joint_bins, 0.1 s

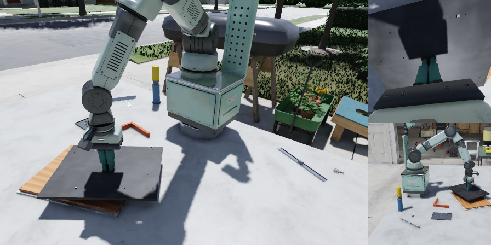R joints -19 55 -23 104 40 29 110, 475 -18 71, -1 0 -100, 62 -78 0, 7. Camera 778 489 527, -70 -53 -48, -61 79 3

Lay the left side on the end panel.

134 131 126 123 130 132 131 0
